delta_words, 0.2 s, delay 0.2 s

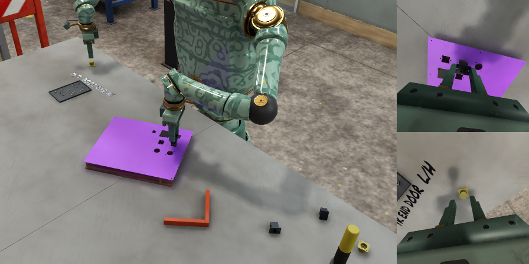R -454 911 1686, 0 100 0, -26 0 96, 33. L -47 895 1098, 0 100 0, -23 0 -97, 32. Base. Camera 972, 3 63 78, 100 -4 0

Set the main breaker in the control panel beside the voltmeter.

R right 0 L left 1 down 2 tipaway 0 close 32
